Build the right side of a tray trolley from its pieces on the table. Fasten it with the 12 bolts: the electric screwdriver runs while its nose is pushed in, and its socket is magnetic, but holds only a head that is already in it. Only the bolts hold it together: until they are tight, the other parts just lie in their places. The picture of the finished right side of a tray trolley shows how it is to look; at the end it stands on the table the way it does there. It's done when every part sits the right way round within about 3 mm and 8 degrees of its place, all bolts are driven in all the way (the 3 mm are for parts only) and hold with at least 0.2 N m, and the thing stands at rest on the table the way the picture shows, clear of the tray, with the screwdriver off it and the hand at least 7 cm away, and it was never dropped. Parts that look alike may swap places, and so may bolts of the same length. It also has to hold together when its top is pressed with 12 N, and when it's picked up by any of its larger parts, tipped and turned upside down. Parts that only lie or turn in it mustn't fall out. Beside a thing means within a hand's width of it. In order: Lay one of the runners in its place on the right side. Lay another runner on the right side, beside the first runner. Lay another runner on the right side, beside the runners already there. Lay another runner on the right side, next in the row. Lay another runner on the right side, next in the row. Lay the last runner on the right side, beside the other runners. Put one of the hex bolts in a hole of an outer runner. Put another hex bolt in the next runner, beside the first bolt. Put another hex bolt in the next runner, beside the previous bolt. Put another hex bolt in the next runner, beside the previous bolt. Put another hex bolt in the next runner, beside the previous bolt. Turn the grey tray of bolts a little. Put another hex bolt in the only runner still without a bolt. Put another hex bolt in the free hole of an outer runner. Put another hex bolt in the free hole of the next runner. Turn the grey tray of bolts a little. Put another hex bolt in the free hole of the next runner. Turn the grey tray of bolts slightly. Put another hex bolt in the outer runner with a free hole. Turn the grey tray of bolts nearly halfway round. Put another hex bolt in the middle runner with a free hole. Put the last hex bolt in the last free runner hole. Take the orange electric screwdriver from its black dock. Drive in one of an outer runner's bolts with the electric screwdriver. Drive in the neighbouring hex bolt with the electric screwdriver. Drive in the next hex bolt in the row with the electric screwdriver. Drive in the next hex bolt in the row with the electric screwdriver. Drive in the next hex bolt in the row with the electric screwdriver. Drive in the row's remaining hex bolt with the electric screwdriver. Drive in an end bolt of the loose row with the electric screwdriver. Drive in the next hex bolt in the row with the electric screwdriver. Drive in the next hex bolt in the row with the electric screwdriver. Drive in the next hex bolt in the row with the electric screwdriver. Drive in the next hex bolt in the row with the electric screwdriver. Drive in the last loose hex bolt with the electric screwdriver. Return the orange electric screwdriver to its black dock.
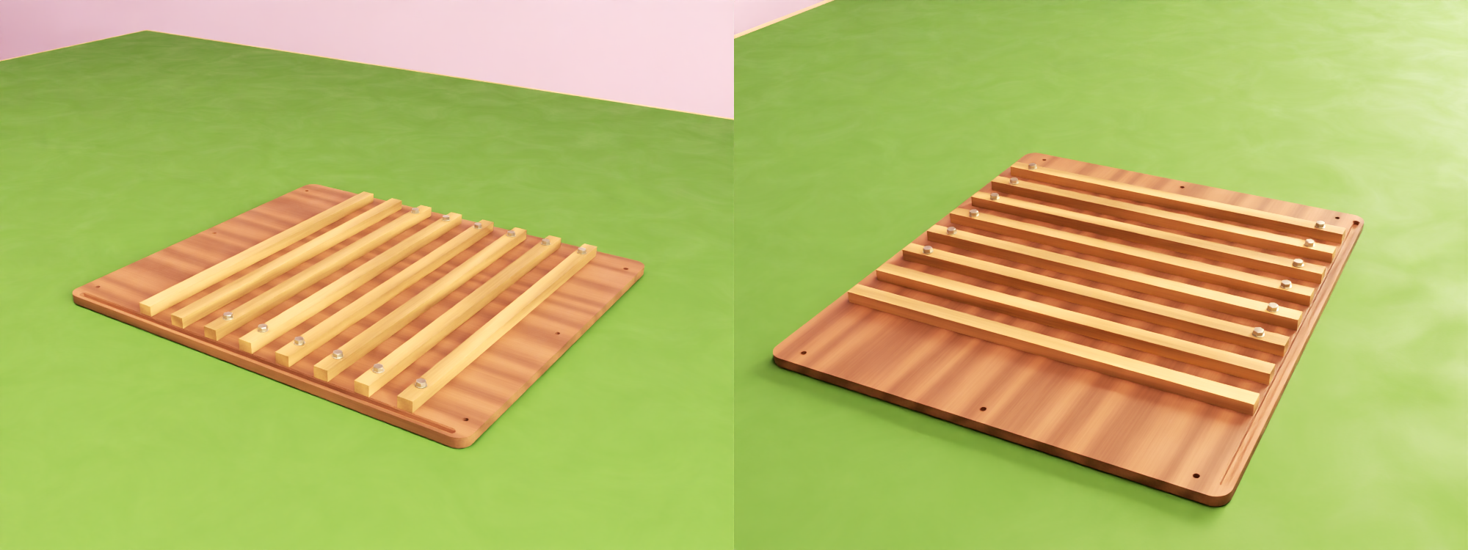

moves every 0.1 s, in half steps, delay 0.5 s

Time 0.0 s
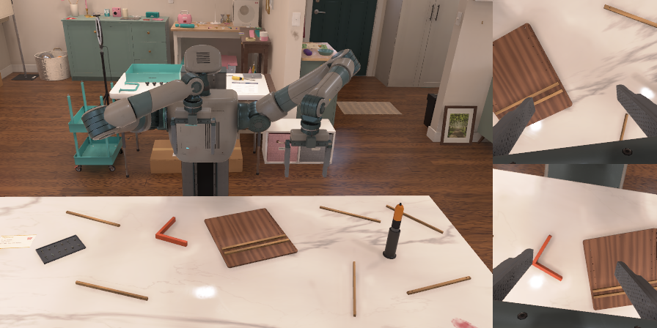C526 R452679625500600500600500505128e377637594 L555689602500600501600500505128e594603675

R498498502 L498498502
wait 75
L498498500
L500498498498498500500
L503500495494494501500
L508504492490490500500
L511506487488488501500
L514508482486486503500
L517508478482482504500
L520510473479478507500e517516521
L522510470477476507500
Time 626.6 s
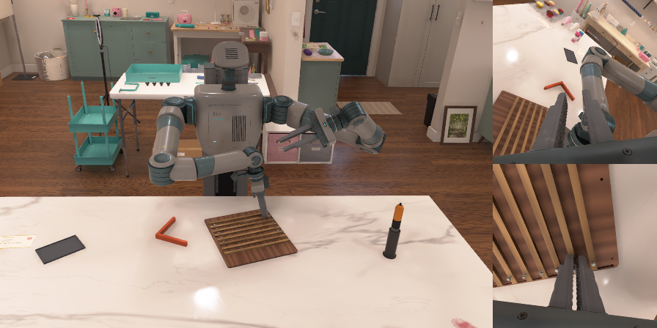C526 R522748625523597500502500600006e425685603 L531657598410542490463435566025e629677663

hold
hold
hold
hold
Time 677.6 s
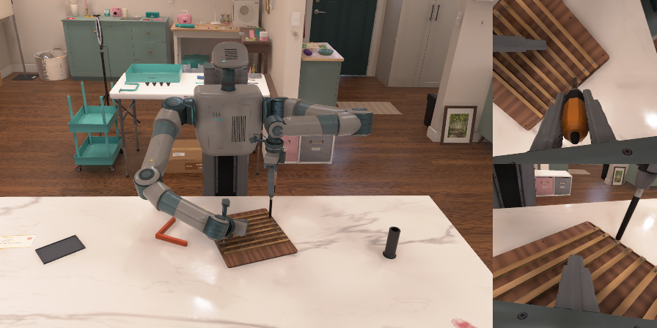C526 R501747610537546581591500459000e411702608 L527715617500600500525500597027e608649642

L500504502
L501506504
hold
L501506504
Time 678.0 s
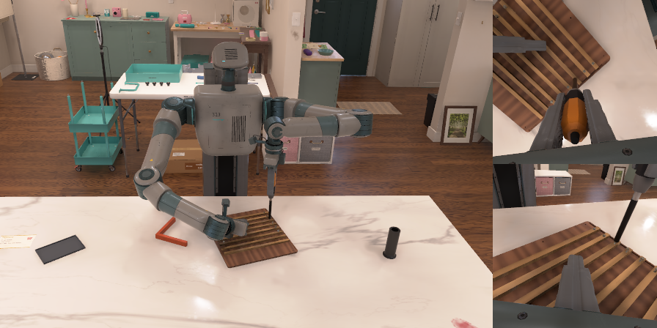C526 R501747610537546581591500459000e411702608 L526716618500600500525500597027e607650641

hold
L500508502
hold
L500508502
L500508502
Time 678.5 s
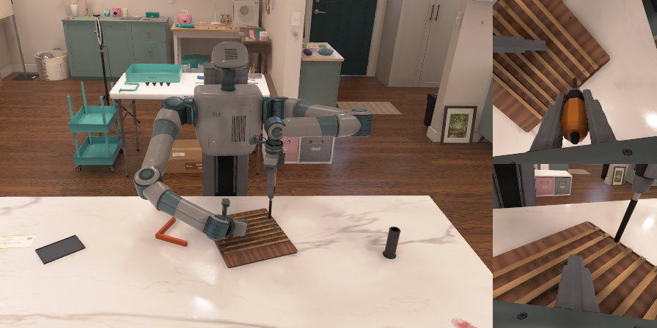C526 R501747610537546581591500459000e411702608 L526717618500600500525500597027e608651641

L500508502
L500510502
hold
R498504502
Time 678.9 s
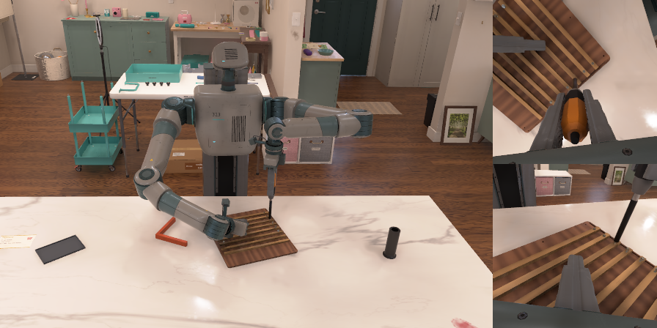C526 R501747610537546581591500459000e411703608 L526717618500600500525500597027e608651641

L500508500
L500506500500500502500
hold
hold
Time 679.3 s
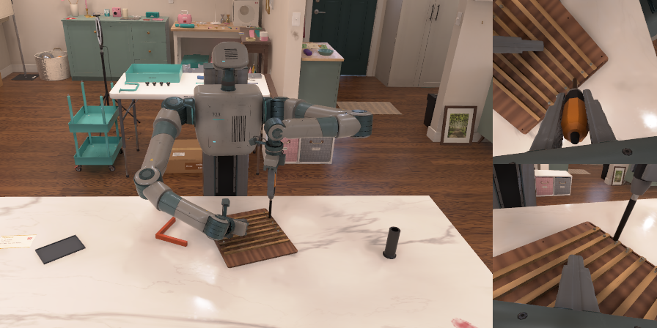C526 R501747610537546581591500459000e411703608 L527718618501600501524499597026e607651641

hold
L498506502
hold
hold
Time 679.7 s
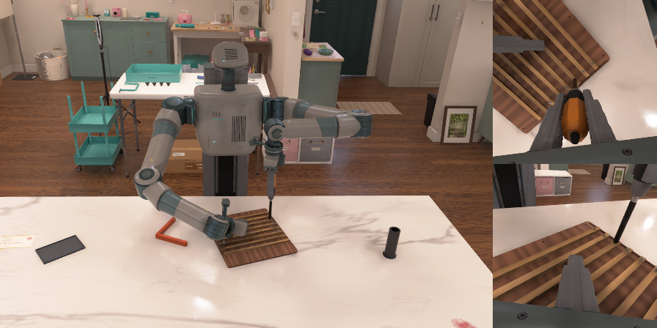C526 R501747610537546581591500459000e411703608 L526718618500600500525500597027e608651641

L498506500
hold
L498508500
hold
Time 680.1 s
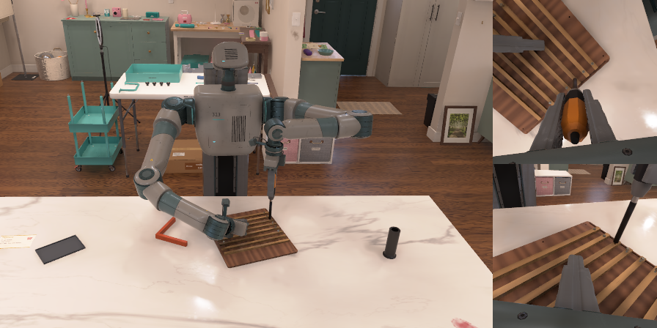C526 R501747610537546581591500459000e411703608 L527718618500600500524500597027e608652641

hold
hold
hold
L498506500
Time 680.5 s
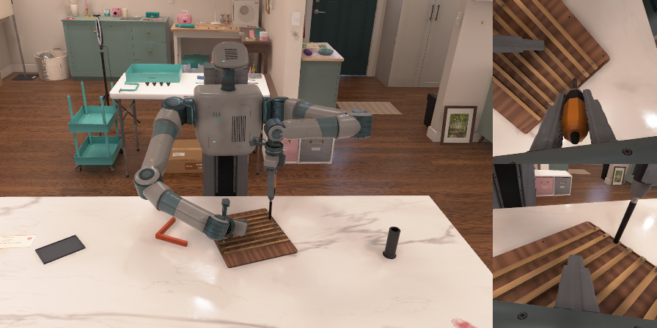C526 R501747610537546581591500459000e411703608 L527718618500600500524499597027e608652641

hold
hold
hold
hold
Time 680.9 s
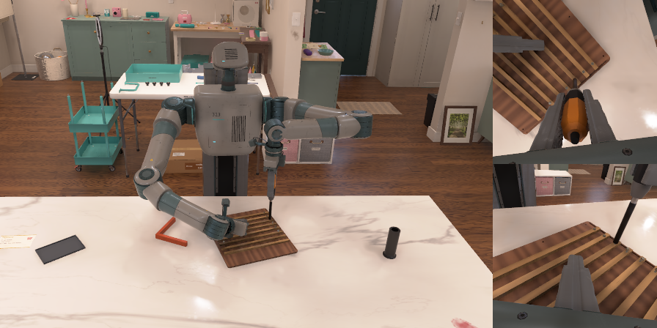C526 R501747610537546581591500459000e411703608 L527719618500600501524499597027e608652641

hold
L498506500
hold
hold
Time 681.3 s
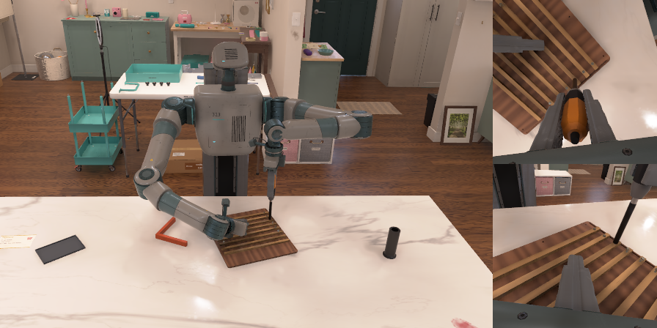C526 R501747610537546581591500459000e411703608 L527719618500600501524499597027e608652641

L498506502
hold
hold
hold
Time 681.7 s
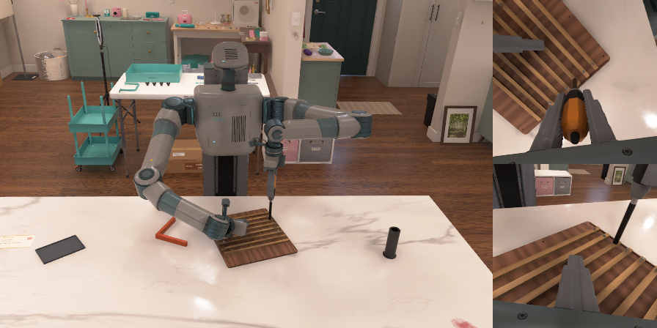C526 R501747610537546581591500459000e411703608 L527719618500600501524499597027e608652641

L498506502
hold
L498506500
L498506500
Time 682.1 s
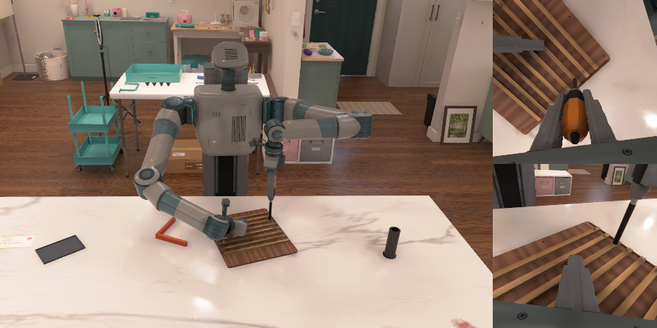C526 R501747610537546581591500459000e411703608 L526719618500600500524500597027e608652641

hold
hold
hold
hold
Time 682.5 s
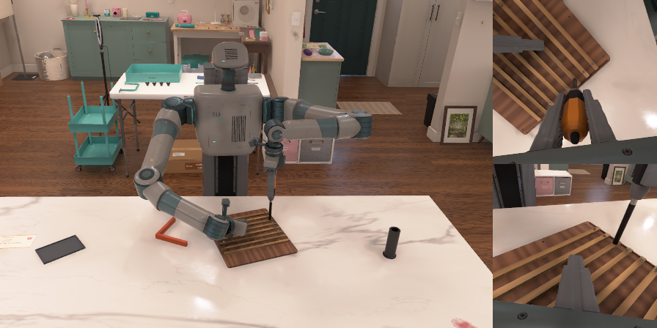C526 R501747610537546581591500459000e411703608 L527719618500600500524500597027e608652641

hold
hold
hold
hold
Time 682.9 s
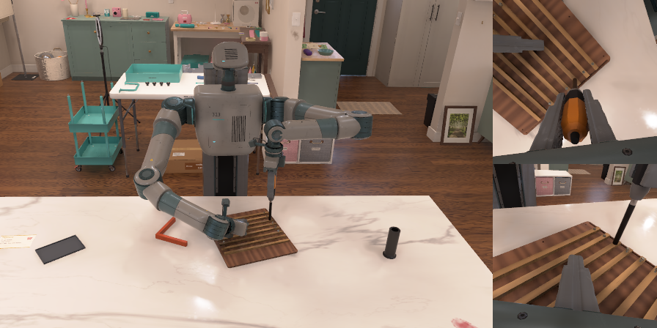C526 R501747610537546581591500459000e411703608 L526719618500600500524500597027e608652641

hold
hold
hold
hold
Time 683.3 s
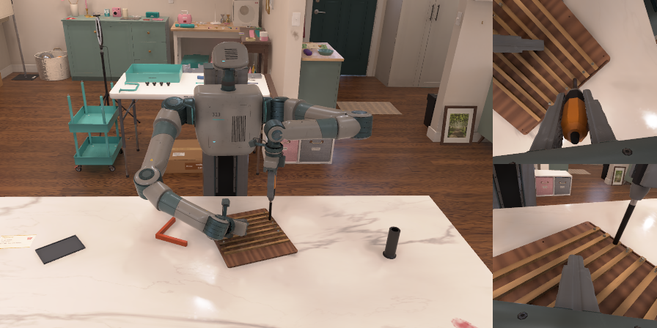C526 R501747610537546581591500459000e411703608 L527719618500600500524500597027e608652641

hold
hold
hold
hold
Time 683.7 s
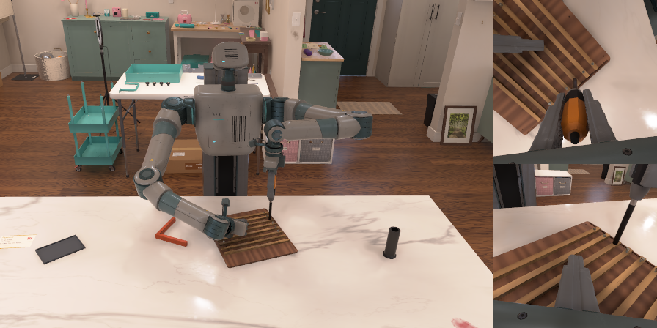C526 R501747610537546581591500459000e411703608 L527719618500600500524500597027e608652641

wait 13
L498502500
L498496500
L498488500
L498482500
R498500502 L502476498
R498494500 L505468493
R504490489 L514476482e506488507
R512486471 L522484470
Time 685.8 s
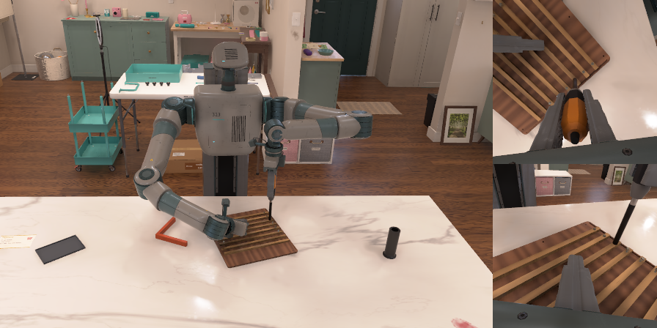C526 R501747610537546581591500459000e411703608 L527719618500600500524499597027e608652641

R515492466 L525488468
R510504473 L523492474
R505510487 L513494485
R499512496 L505496495
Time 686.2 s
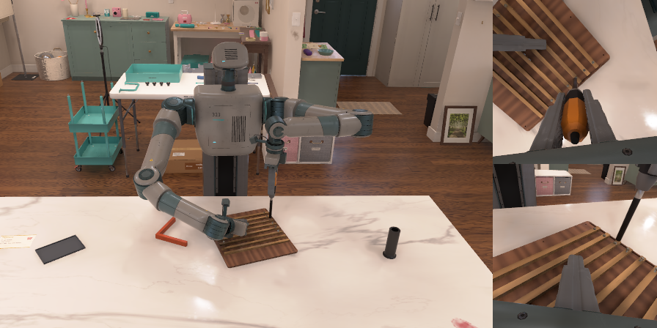C526 R501746609537546581591500459000e410702607 L527715617500600500524500597027e608650642

hold
R498504502
hold
hold
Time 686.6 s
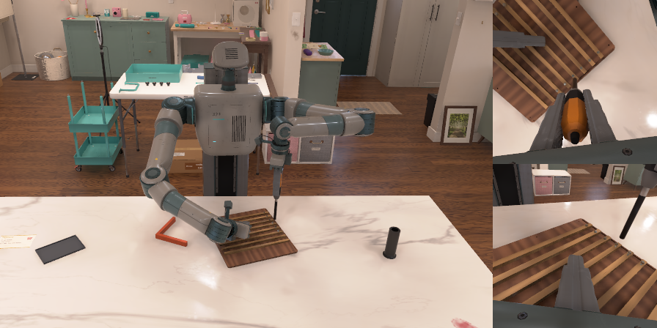C526 R504746604536546581591500459000e417701607 L532713611499600501524500597027e610650643

R498504502
hold
hold
hold
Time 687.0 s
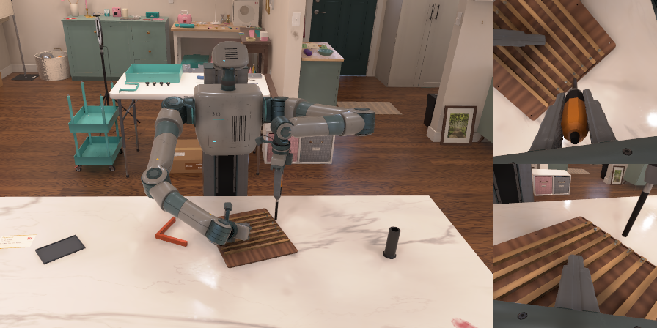C526 R504747603537546581591500459000e418701607 L532713611500600500524500597027e610650644

hold
hold
hold
hold
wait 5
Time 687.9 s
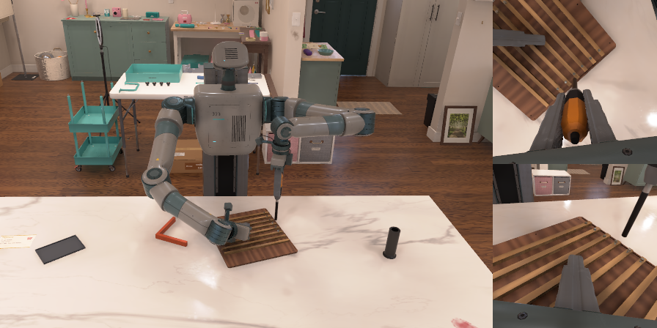C526 R504747603537546581591500459000e418701607 L532713611500600500524500597027e610650644

hold
hold
hold
hold
hold
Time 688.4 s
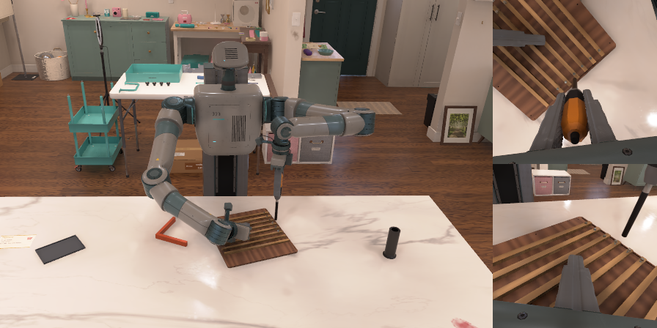C526 R504747603537546581591500459000e418701607 L532713611500600500524500597027e610650644

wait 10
L494498501
L490500502
L486502503
L486504503
L487504505
L489504505
L491506504
L495506503
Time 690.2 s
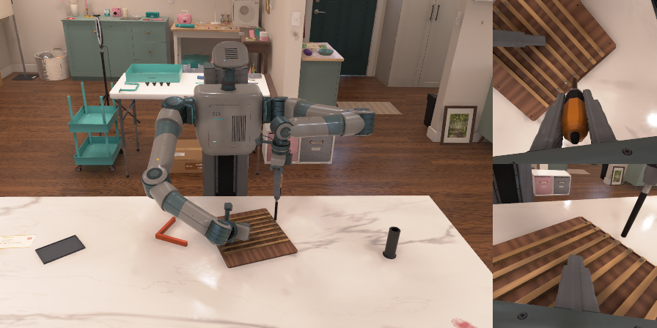C526 R504747603537546581591500459000e418701607 L531714611500600500524500597027e610650643

L497506503
L498504500
L500502500
L500502500
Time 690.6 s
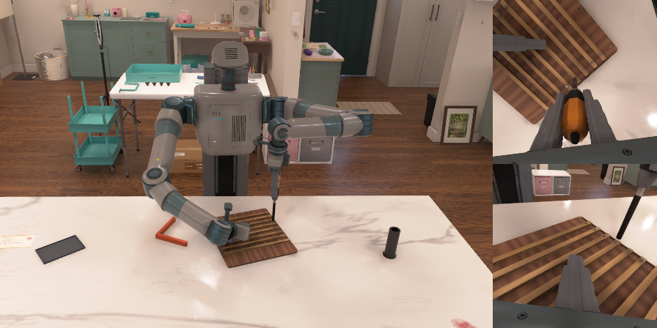C526 R504747603537546581591500459000e418701607 L529715611500600500524500597027e608650642

L500502500
L500504500
L500506500
L500506502
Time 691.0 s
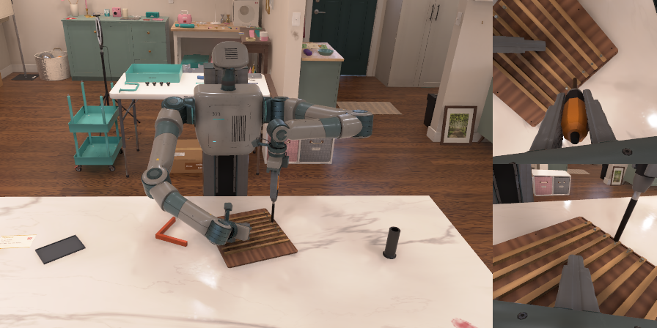C526 R504747603537546581591500459000e418701607 L529716611500600500524500597027e608651641

L500506502
L500506502
hold
L500508500
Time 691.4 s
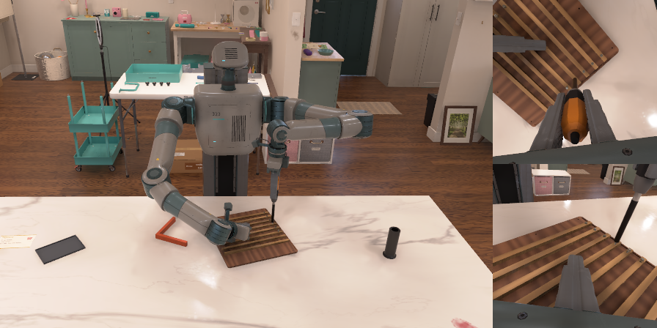C526 R504747603537546581591500459000e418701607 L529717611500600500524500597027e608651641

L498508500
L498508500
hold
hold
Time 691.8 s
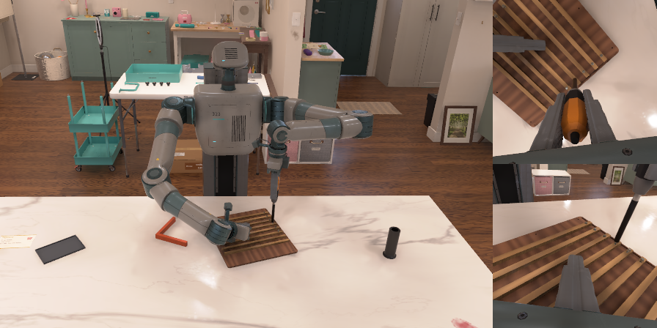C526 R504747603537546581591500459000e418701607 L529717611500600500524500597027e608652641

hold
L500506500
hold
hold
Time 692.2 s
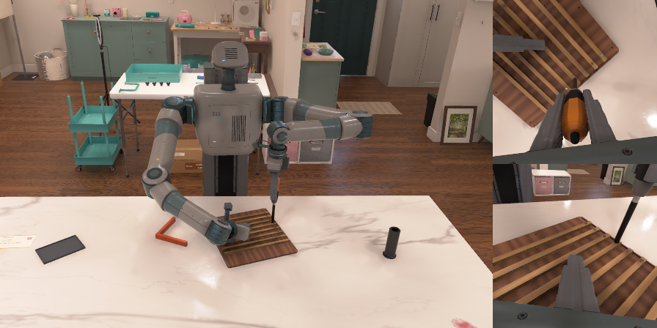C526 R504747603537546581591500459000e418701607 L529718611500600501524499597027e608652641

L498506502
hold
hold
hold
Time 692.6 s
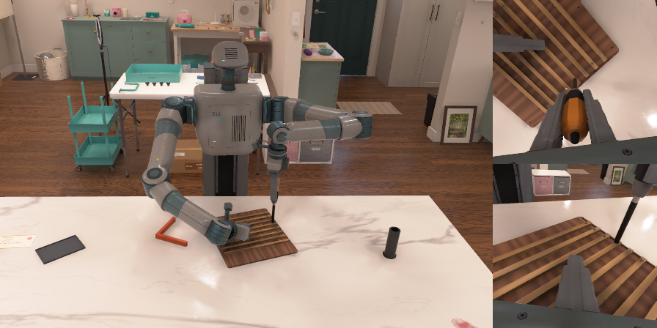C526 R504747603537546581591500459000e418701607 L529718611500600501525499597027e608652641

L498506500
hold
hold
hold
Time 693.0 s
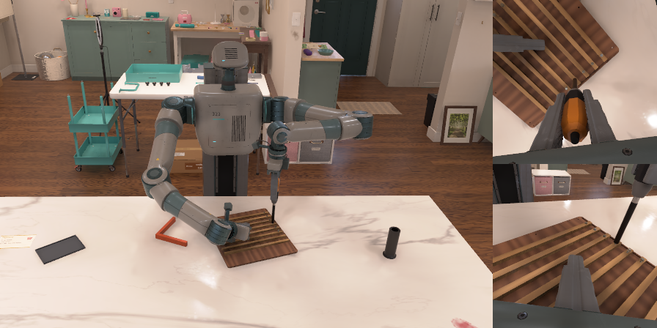C526 R504747603537546581591500459000e418701607 L529718611500600500524500597027e608653641

L498506500
hold
L498506502
L498506502498500500500
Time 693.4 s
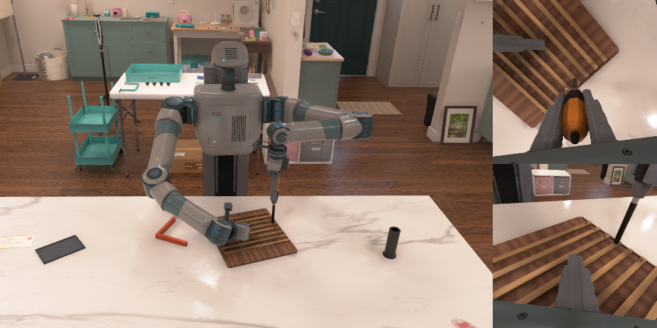C526 R504747603537546581591500459000e418701607 L529718611500600501524499597027e608653641

hold
hold
L498506500
hold
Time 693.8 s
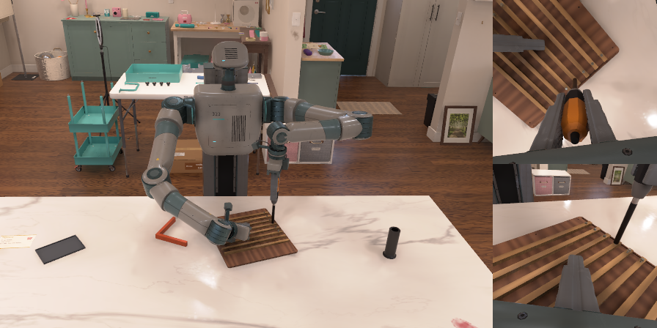C526 R504747603537546581591500459000e418701607 L529719611500600501524499597027e608653641

L498506500
hold
L500508500
hold
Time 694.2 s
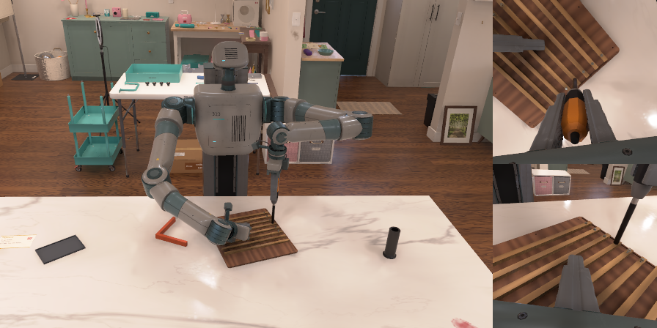C526 R504747603537546581591500459000e418701607 L529719611500600500524500597027e608653641

hold
hold
hold
hold
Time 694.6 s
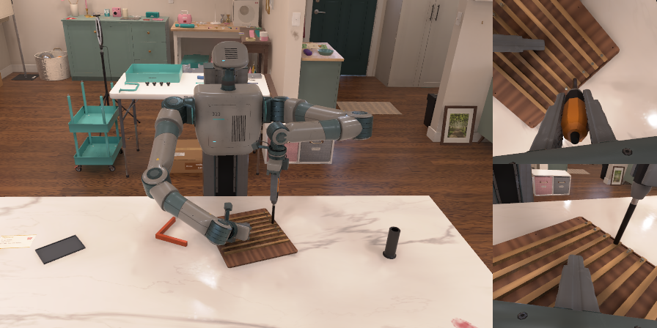C526 R504747603537546581591500459000e418701607 L529719611500600500524500597027e608653641

hold
hold
L498506500
hold
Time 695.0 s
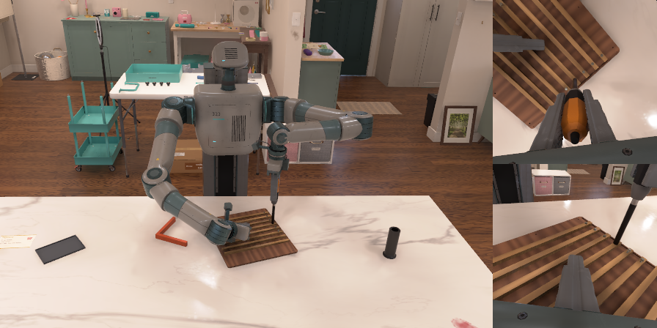C526 R504747603537546581591500459000e418701607 L529719611500600500524500597027e608653641

hold
hold
hold
hold
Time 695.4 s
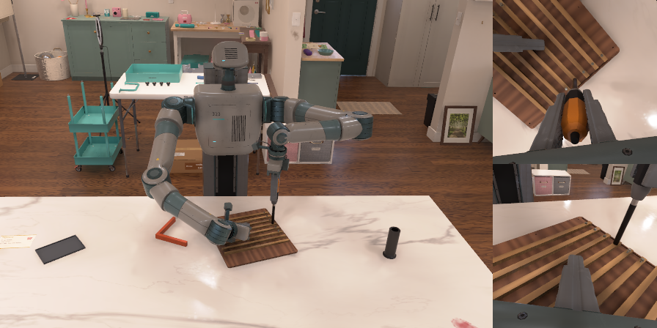C526 R504747603537546581591500459000e418701607 L529719611500600500524500597027e608653641

hold
hold
hold
hold
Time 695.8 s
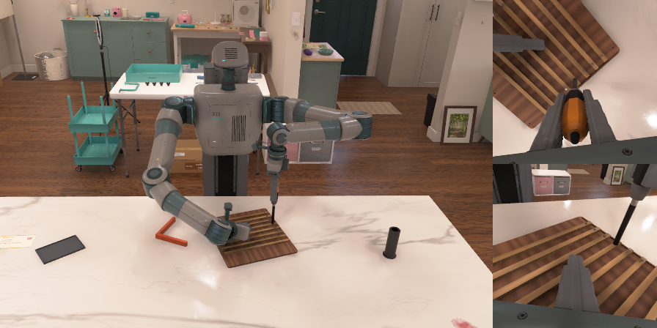C526 R504747603537546581591500459000e418701607 L529719611500600500524500597027e608653641

L498504500
L498498500
L498492500
L500484502
R498500502 L502478500
R498494500 L505472493
R503490493 L511472483e501484504
